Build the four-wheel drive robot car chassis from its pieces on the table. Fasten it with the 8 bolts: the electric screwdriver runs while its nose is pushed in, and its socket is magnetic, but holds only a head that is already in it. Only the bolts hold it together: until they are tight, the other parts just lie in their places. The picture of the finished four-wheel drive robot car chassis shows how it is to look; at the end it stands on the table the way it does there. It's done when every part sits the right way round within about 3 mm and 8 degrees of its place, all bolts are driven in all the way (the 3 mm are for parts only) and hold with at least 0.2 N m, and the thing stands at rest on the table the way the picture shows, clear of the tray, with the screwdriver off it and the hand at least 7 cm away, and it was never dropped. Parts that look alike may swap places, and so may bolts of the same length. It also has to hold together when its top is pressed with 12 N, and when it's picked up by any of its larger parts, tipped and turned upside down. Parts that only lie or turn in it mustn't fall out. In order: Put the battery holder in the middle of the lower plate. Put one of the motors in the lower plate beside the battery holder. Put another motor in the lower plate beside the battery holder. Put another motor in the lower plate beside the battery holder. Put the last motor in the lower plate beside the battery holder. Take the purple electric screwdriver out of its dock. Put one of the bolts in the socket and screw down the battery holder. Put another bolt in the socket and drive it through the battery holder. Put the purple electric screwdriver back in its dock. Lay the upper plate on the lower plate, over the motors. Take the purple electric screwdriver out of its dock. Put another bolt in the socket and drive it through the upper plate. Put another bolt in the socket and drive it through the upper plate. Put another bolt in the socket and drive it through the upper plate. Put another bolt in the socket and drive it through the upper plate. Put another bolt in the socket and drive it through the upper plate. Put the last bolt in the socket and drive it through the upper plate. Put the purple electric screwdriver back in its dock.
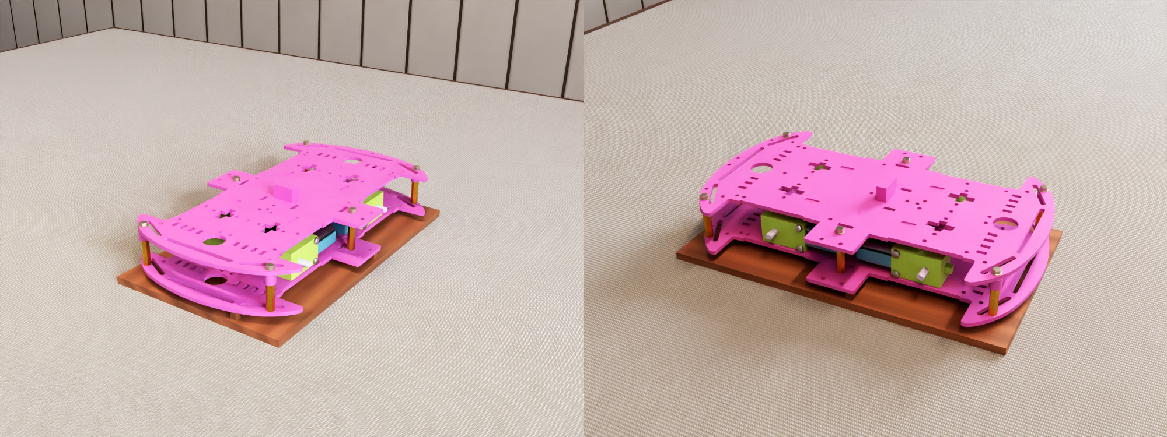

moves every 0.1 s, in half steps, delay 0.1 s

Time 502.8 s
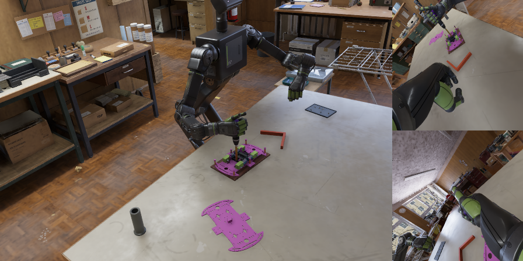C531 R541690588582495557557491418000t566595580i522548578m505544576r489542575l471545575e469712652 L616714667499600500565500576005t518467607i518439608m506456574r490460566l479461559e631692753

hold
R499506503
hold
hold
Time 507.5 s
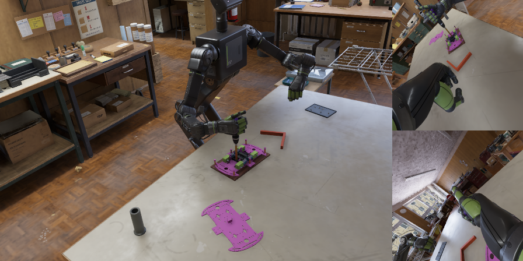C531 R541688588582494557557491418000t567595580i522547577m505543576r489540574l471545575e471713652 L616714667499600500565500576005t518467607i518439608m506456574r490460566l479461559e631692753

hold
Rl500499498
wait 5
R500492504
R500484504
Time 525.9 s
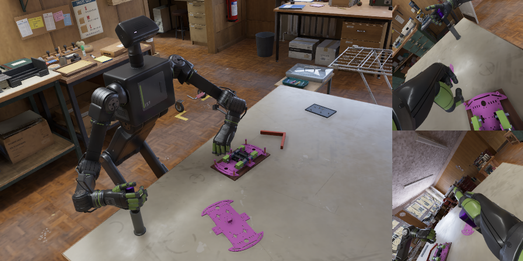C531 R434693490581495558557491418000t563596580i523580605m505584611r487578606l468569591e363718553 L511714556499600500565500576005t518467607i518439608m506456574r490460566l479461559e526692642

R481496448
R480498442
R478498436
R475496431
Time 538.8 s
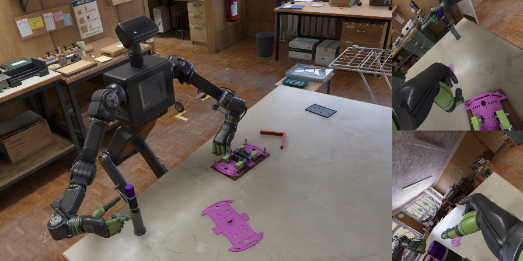C531 R423693460582495558557491418065t522495625i515604624m506545580r490540571l477540564e369703527 L511714556499600500565500576005t518467607i518439608m506456574r490460566l479461559e526692642

Rr500500496
hold
hold
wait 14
R506494506497500502500t499512501i500488500
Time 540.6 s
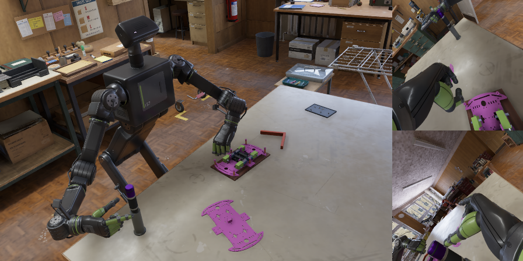C531 R423693460582495558557491418070t516488623i515602625m506544575r490540566l479539560e369702527 L511714556499600500565500576005t518467607i518439608m506456574r490460566l479461559e526692642

R513492509494502506500
R527486513491502513500t500514501
R544478521484504520500t500510496i500490488
R563472529477506527500t500511490i501488483
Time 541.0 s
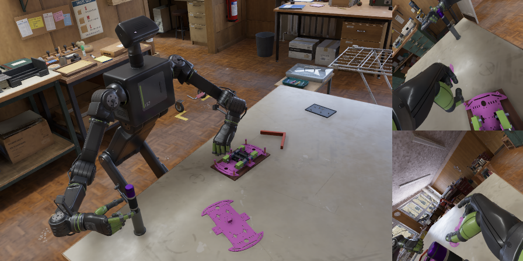C531 R426692461582501557557491418052t515500624i515590625m506544575r490540566l479539560e368703528 L511714556499600500565500576005t518467607i518439608m506456574r490460566l479461559e526692642

R581468534472508534500t501513483i501490484
R591464535470510538500i501491492
R594466533466510540500t501511491i501490498
R595472530465510541500t501510497i502488500
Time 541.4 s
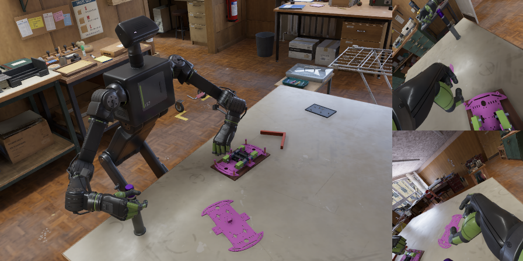C531 R443687467581532549555489417030t516515610i516577608m506544575r490540566l479539560e365703529 L511714556499600500565500576005t518467607i518439608m506456574r490460566l479461559e526692642

R599482532465510541500t501510499i501495500
R600496534469510541500t501509500i501495500
R594512533477508538500i500497500
R587526532482508535500t500499500i500498499
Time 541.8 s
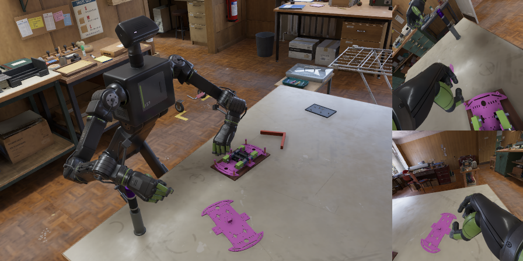C531 R465686473567567532554485417014t517526607i518567608m506544575r490540566l479539560e367694520 L511714556500600500565500576005t518467607i518439608m506456574r490460566l479461559e526692642

R583540533487508535500t499501497i501491496m500500498r500500498l500500498
R579550531488508534500t500509495i502486493m500500497r500500497l501500497
R578558529487508532500t501515493i503483491m500500497r500500497
R577562527487506532500t502512496i502491496m500500497r500500497l501501497
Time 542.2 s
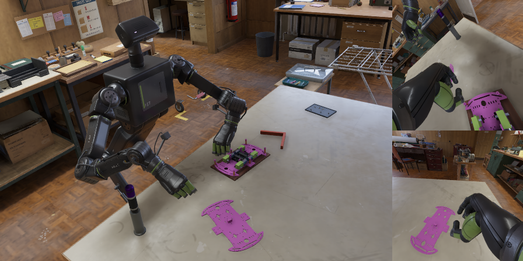C531 R481694478551583522553490416009t517528606i518561606m506543573r490540566l478539559e382692515 L511714556500600500565500576005t518467607i518439608m506456574r490460566l479461559e526692642

R577562527487506532500t500495504i498511506m500500502r500500502l500500502
R577562524487506532500m500500503r500500502l500500502
R579564523487506532500i498512505l500499503
R572570523486506530500i499504501r500500501
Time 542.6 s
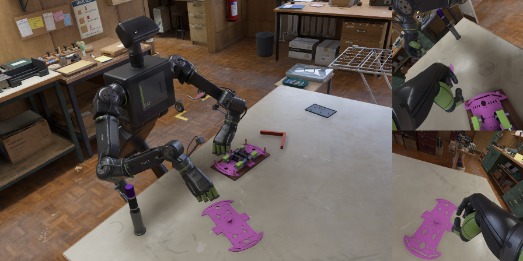C531 R499710483527596511551496414002t518534605i519559606m506543573r490540565l479539558e403693516 L511714556500600500565500576005t518467607i518439608m506456574r490460566l479461559e526692642

R556578521488506529500i499501500l500500501
R533578515489506528500
R513570509492504521500
R502560503495502510500
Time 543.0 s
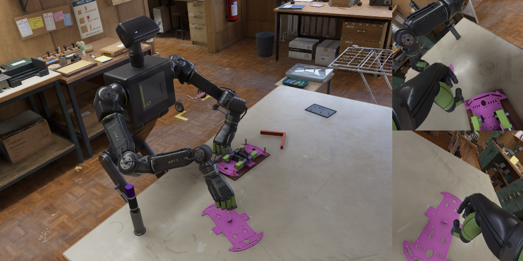C531 R511728487504600502548500412008t517531607i518563607m506543574r490540566l479539559e422693523 L511714556499600500565500576005t518467607i518439608m506456574r490460566l479461559e526692642

R498556501
R500546500
R500532500
R499520503
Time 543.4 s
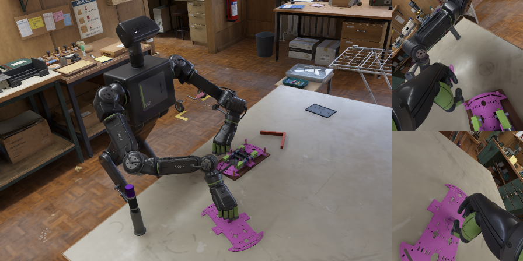C531 R511740487499600500547500412008t517531607i518563607m506543574r490540566l478539560e424696526 L511714556499600500565500576005t518467607i518439608m506456574r490460566l479461559e526692642

hold
hold
hold
hold
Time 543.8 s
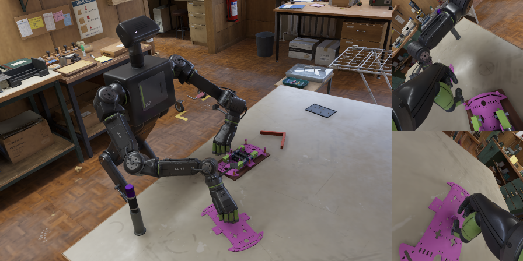C531 R511743487499600500547500412008t517531607i518563607m506543574r490540566l478539560e424697527 L511714556499600500565500576005t518467607i518439608m506456574r490460566l479461559e526692642

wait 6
R500502500
R500510500
R498516501500502500500
R497518502
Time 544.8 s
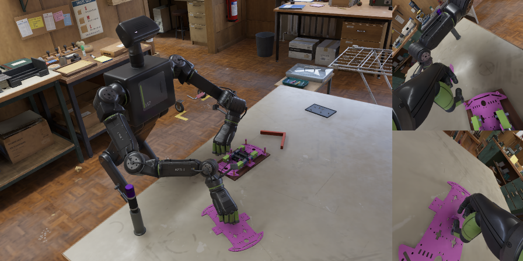C531 R512745486499600500547500412008t517531607i518563607m506543574r490540566l478539560e425697527 L511714556499600500565500576005t518467607i518439608m506456574r490460566l479461559e526692642

R498516501499500498500
R498514501
R498510501
hold
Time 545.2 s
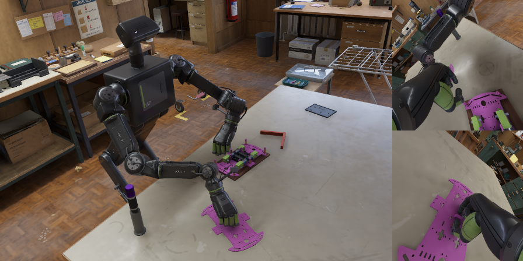C531 R512748486500600500546499411008t517531606i518563607m506543574r490540566l478539560e424698528 L511714556499600500565500576005t518467607i518439608m506456574r490460566l479461559e526692642

R498506504
Ri500501501
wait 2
Rt501499501
Rt501502500i500497501
Ri500499500
R497504502t500504499i500497499m500500498r500500498l500500498
R497502502t501506498i501495498m500500497r500500497l501500497
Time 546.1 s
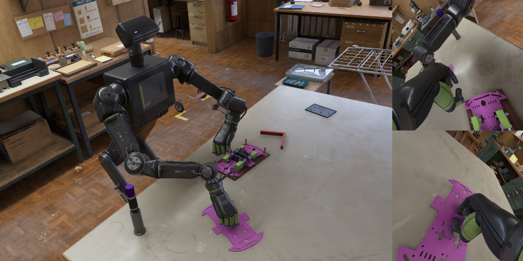C531 R512748486501600499546499411006t518532606i518562607m506543574r490540566l478539560e425698528 L511714556499600500565500576005t518467607i518439608m506456574r490460566l479461559e525692642

Rm500500497
Rm500500497r500500497l501501497
Rt500504499i500498500m500500497r500500497
Ri500498500m500500497l501501498
